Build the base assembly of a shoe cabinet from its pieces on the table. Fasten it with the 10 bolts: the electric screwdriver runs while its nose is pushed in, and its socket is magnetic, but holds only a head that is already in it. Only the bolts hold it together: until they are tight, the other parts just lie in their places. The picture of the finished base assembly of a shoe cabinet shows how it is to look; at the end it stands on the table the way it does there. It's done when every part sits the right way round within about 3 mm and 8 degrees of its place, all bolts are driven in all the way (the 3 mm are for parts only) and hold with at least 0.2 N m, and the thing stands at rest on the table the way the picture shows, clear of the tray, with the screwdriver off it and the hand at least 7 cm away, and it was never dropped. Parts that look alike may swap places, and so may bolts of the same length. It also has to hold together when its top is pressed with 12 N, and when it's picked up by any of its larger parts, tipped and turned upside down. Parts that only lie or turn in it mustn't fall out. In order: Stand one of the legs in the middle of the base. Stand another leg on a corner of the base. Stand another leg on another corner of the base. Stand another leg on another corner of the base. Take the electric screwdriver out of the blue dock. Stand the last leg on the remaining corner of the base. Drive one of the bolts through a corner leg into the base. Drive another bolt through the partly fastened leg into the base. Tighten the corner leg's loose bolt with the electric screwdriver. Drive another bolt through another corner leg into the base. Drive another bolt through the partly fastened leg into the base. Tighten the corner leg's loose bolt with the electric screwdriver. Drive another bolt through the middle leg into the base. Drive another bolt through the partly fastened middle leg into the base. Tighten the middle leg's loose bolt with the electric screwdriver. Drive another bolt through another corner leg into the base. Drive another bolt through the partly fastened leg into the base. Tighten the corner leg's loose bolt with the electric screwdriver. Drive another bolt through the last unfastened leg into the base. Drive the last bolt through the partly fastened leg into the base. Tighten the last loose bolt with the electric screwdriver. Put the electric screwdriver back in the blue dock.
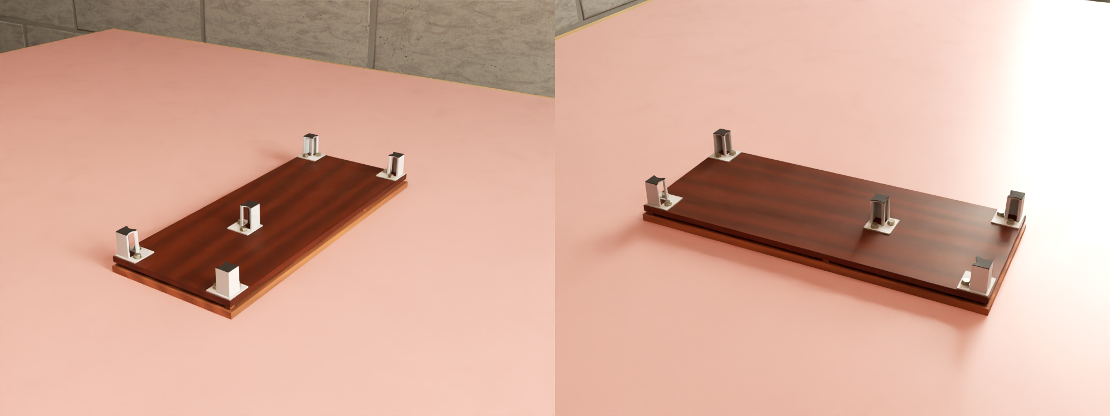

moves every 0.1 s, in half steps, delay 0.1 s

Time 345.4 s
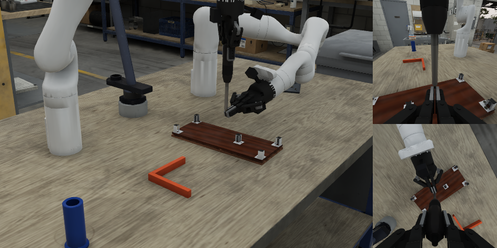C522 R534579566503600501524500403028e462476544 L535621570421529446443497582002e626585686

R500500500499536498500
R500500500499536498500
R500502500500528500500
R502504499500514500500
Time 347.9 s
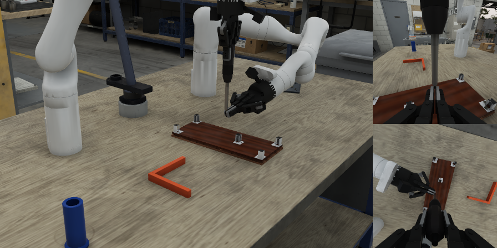C522 R534579566502600498452500412028e461476549 L535621570421529446443497582002e626585686

R500500500500524500500
R500500500
hold
hold
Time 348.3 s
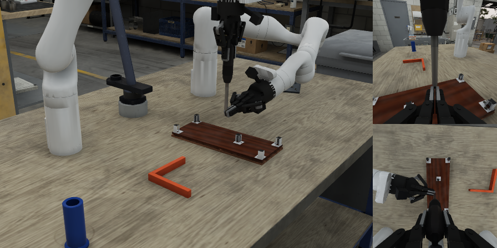C522 R534580567502600498440499420028e461476549 L535621570421529446443497582002e626585686

R500500500
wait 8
R500500500500502500500
R500500500500514500500
R500500500500528500500
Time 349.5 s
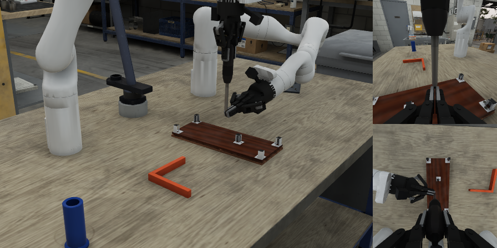C522 R534580567502600498437499422028e461476550 L535621570421529446443497582002e626585686

R500500500500534500500
R500500500500536500500
R500500500500536500500
R500500500500536500500
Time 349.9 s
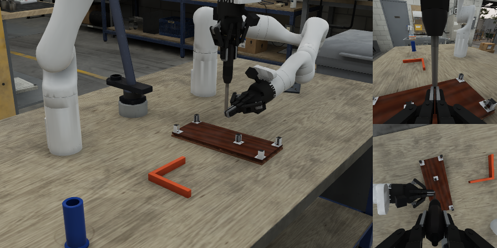C522 R534580567501600497419499441028e461476551 L535621570421529446443497582002e626585686

R500500500500536500500
R500500500500536500500
R500500500500532500500
R500502500500518500500
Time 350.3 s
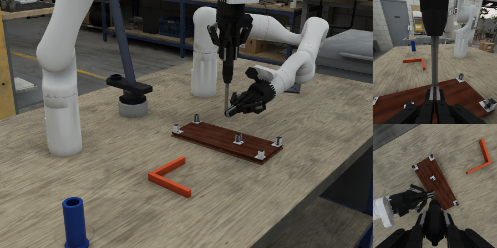C522 R534580567501600497407499464028e460476553 L535621570421529446443497582002e626585686

R500504500500506500500
hold
hold
R500502500
hold
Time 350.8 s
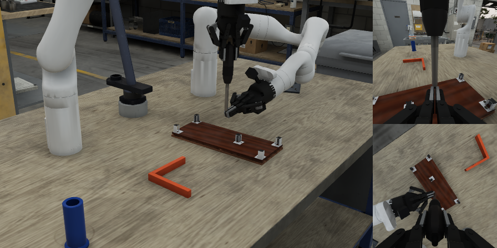C522 R534580567500600497406499467028e461476553 L535621570421529446443497582002e626585686

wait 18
L500500500498500501514
L500500500498500501504
hold
hold
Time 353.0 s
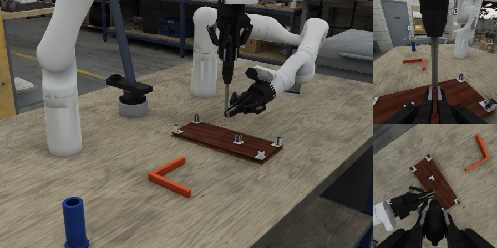C522 R533581567500600497406499467028e461476553 L535621570421528446443497582010e626586686

hold
hold
L500500500
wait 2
L503500503
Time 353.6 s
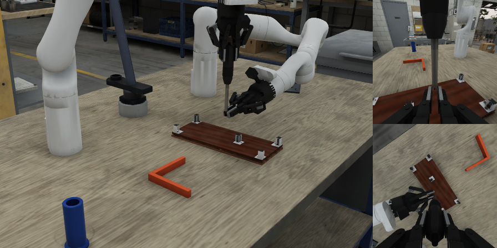C522 R534581567500600497406499467028e461476553 L535621570421528446443497582010e626586686

L508500507503500500500
R502498499 L520498515
R509498495 L530496527507498499500
R523498487 L542494548514496499500
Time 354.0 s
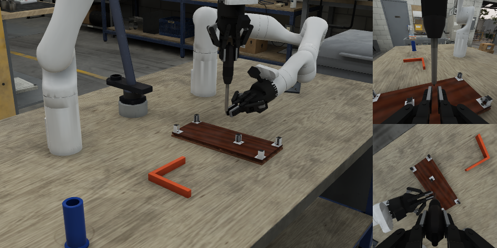C522 R534580567501600497406500467028e461476553 L539621573421530446442495581010e626583691

R538500477 L548494566524494498500
R556504468 L555494581534490498500
R570508459 L554494592542486497500
R574514455 L554494598544484498500
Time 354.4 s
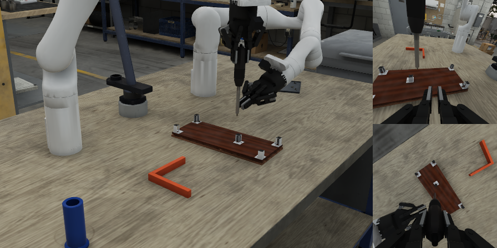C522 R545581560500600497406499467028e471481552 L550619590426543449436477574010e623562705

R577520456 L554494598546482496500
R576528457 L553496601546480496500
R571532458 L556500601545478495500
R561534464 L555502602543478493500
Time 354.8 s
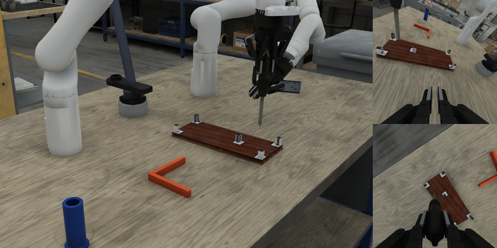C522 R561587551500600497406499467028e485491548 L561618610435561455425458552010e612534717

R548534474 L553502601543476493500
R531532485 L556502601542474492500
R519526492 L556504601539472491500
R507518499 L558506600538470490500
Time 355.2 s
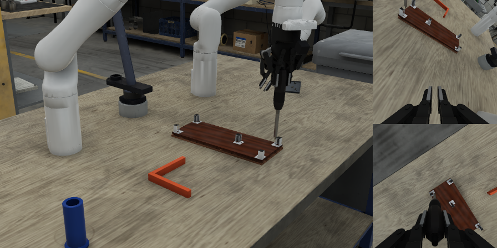C522 R568594547500600497406499467028e493497547 L573619631447576464415452523010e596512722

R501512502 L557508603538470490500
R500508503 L556508601537468488500e435432493
R501504502 L556510601536466487500
R501502502 L555514600533466484500
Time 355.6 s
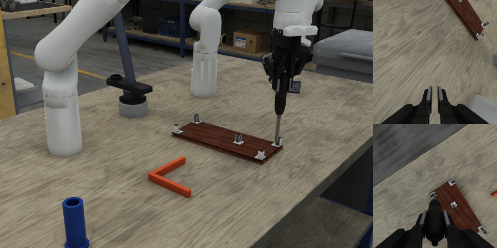C522 R569596547500600497406499467028e493498547 L585621652461588474411457489010e582498721

R500502500 L558516600532466482500
L556518601530464483500
L558518600529462482500
L556520598526462479500e472474481
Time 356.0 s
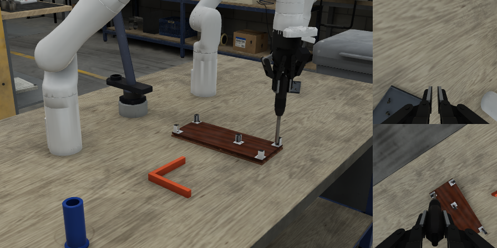C522 R569597547500600497406499467028e493498547 L597625673477596486414473457010e573489717

L553522594524464478500
L546526586521468481500
L542528571516474482500
L530530550511482486500
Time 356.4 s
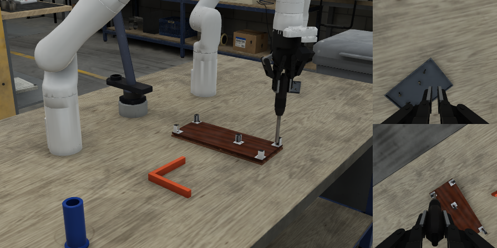C522 R569597547501600497406499467028e493498547 L608631691492600496425492435010e571487715

L518528529508488491500
L508524509
L501516502503500497500
L502508499
